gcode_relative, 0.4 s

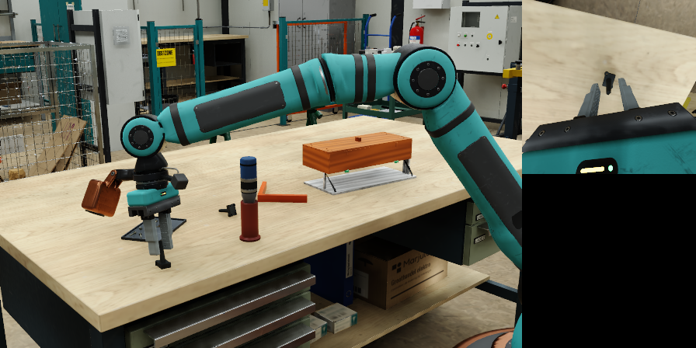R 484 745 42, -17 0 -98, -47 88 8, 34. Camera -587 1229 505, 80 -54 -26, -57 -82 -2

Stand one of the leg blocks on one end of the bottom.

G91 G1 X-0.7 Y0.9 Z-6.2
